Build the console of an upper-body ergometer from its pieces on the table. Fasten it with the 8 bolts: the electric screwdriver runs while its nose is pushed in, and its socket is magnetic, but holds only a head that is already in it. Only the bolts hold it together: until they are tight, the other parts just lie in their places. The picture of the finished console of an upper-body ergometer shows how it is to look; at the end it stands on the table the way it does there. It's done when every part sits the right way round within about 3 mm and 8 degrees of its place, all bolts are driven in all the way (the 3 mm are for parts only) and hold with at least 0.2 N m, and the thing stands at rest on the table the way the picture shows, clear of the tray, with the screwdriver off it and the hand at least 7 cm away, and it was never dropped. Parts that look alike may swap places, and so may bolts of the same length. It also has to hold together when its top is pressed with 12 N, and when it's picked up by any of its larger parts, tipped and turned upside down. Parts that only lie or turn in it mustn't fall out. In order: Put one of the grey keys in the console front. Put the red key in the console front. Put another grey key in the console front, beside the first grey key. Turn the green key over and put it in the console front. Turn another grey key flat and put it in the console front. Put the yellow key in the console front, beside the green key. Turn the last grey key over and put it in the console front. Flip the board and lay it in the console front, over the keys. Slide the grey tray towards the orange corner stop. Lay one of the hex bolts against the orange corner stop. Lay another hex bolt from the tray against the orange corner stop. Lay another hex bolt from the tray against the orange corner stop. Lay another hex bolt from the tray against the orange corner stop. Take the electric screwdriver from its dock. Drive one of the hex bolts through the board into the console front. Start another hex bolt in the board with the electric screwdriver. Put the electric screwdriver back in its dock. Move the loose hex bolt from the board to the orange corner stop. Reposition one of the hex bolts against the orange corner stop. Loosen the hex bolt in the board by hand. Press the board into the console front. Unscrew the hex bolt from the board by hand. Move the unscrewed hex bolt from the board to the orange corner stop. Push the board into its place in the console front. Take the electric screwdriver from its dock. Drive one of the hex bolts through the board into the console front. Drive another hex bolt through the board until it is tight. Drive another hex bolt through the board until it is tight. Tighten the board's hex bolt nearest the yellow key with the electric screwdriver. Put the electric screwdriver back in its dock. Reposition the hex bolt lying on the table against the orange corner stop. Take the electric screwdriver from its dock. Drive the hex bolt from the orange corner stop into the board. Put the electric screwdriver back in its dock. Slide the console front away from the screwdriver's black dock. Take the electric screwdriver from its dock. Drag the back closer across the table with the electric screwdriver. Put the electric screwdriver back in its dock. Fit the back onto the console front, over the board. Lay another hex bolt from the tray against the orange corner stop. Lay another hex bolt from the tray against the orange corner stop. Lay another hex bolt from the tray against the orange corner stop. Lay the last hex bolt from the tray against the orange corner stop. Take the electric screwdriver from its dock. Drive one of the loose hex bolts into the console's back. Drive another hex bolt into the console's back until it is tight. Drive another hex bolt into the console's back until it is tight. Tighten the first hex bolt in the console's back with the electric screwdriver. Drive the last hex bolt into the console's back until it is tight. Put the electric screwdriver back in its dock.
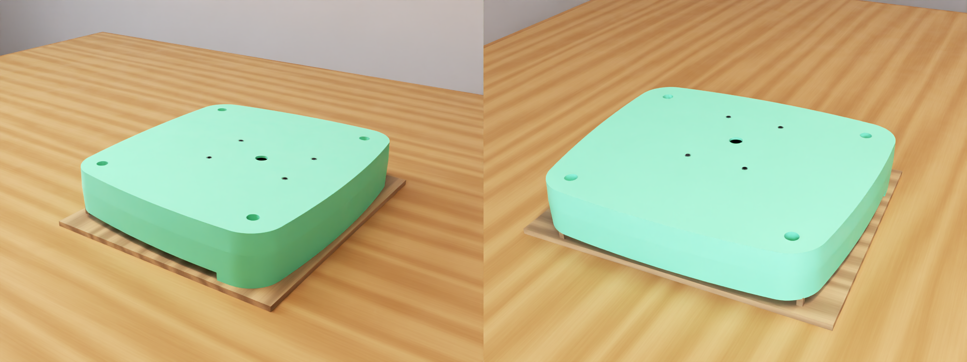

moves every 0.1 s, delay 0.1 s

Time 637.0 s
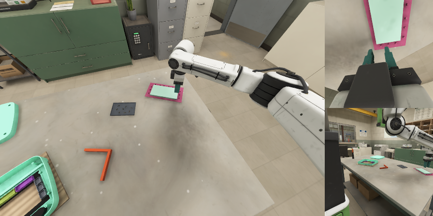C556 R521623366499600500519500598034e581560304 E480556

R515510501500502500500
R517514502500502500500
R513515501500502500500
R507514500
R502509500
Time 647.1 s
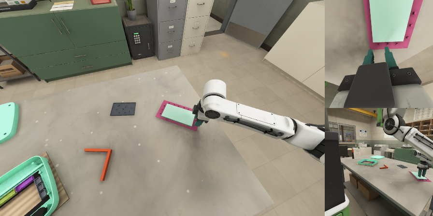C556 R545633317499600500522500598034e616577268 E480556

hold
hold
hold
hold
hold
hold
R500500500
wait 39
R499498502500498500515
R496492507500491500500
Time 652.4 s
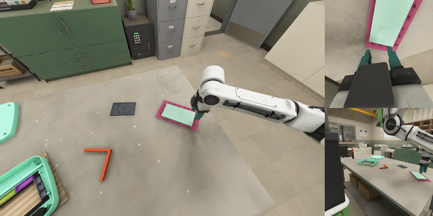C556 R541623327499600498483501598049e613565282 E480556

R486498526500467501500
R487500525500467502500
R488502526500467502500
R488506526500467502500e482487519
R487512526500468501500
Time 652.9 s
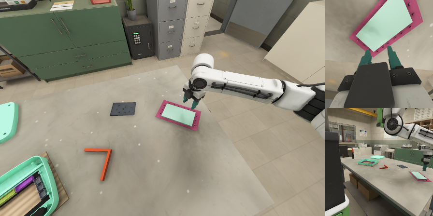C556 R534623340498600497430501572049e604557293 E480556

R489516524500471501500
R491515518500478501500
R494510511500486501500
R497505505500493501500
hold
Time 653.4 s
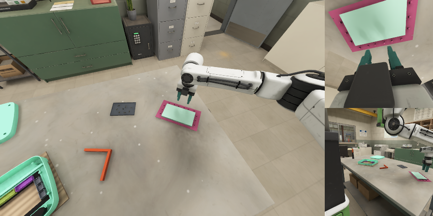C556 R530630349498600495408500540049e596557298 E480556

hold
hold
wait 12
R500501500
R500508500
R500515501
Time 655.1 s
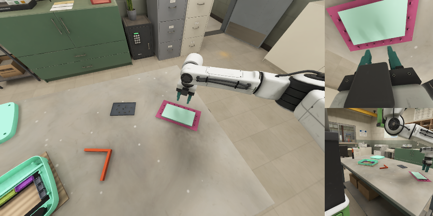C556 R530630350497600495408499538049e596557298 E480556

R500521501
R500522501501500499500
R500520500
R500517500
R501514500
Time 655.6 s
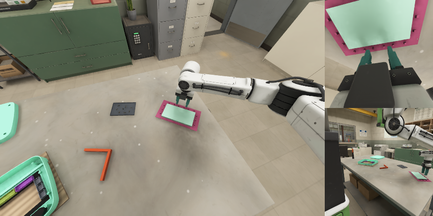C556 R530640350498600496408500538049e593562298 E480556

R500511500e498502500
R500506499
hold
hold
hold
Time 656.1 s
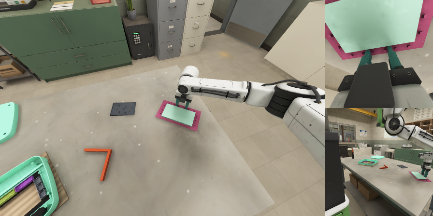C556 R530645350498600496408500538049e592564297 E480556

hold
R500500500
R500502500
R500503500
R500504500
R500504500
R500500500
hold
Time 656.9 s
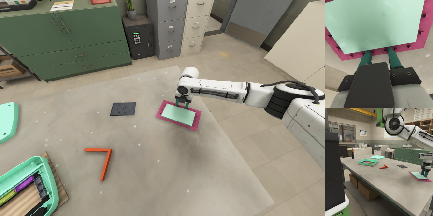C556 R530646350498600496408500538049e592564297 E480556

hold
hold
hold
hold
hold
R500500500500500500480
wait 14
R500494499
R501482499
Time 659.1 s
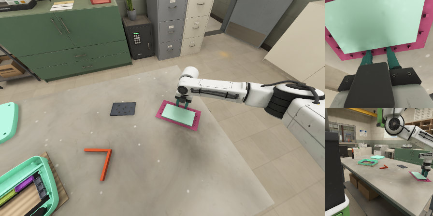C556 R530646350498600496408500538043e592564297 E480556

R505470496500503500500
R515463489499507500500
R524463482499512500500
R530467477499515501500e538488480
R534476472499517500500
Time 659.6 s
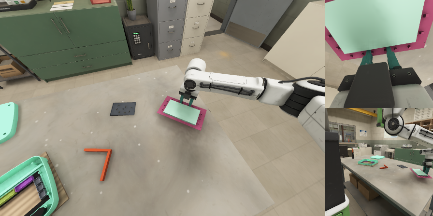C556 R535632346498600497412500547043e602559294 E480556

R537485468499518500500
R539493467499519500500
R540497467499520500500
R540498468499520500500
R539499468499520500500e530502456
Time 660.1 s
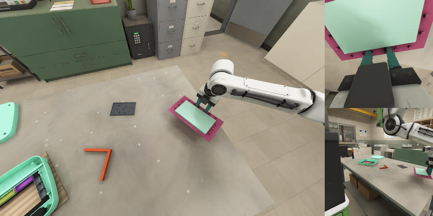C556 R556625329497600498434500575043e624559272 E480556

R539500469500519500500
R538500469500519500500
R533501472499517501500
R525500479499513501500
R515500487499508500500
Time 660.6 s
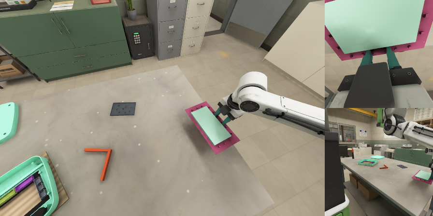C556 R574625314496600499460499592043e634561252 E480556

R506499494
R501499498
R500499500500500501500
hold
hold
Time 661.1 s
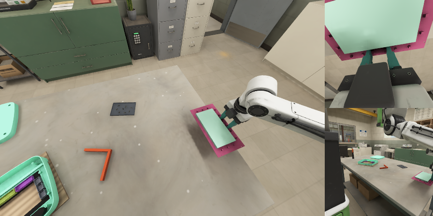C556 R578626311497600499467500594043e636561247 E480556

B497501500
B490504500
B480508500
B469512500
B461516500
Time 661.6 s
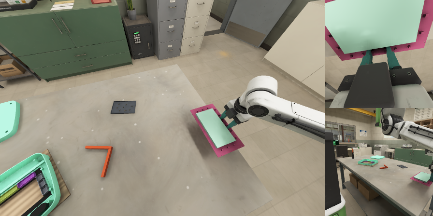C556 R580625308496600499466500594043e639560242 E480556

B453519500
B447521500
B442523500
B440524500
B439525500
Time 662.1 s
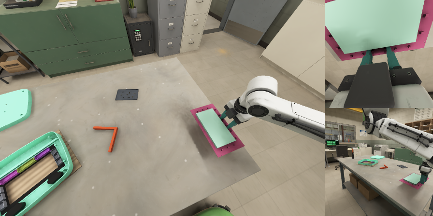C556 R579626308496600499466500594043e638562244 E480556

B440524500
B443523500
B448521500
B454518500
B462515500
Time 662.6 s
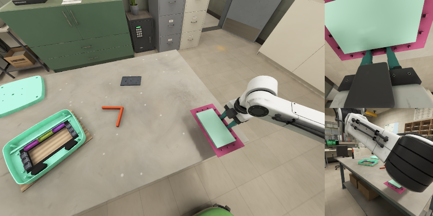C556 R578626311496600499464500593043e639562249 E480556

B472511500
B482507500
hold
hold
hold
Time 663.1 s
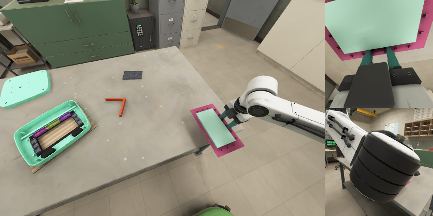C556 R579626314496600499465500594043e638562251 E480556

hold
hold
hold
hold
hold
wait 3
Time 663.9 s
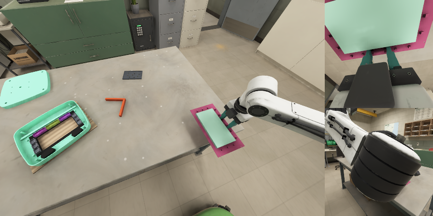C556 R579627314496600499465500594043e638562251 E480556

R500500500
R499504499
R498509497
R498510498
R499509499
hold
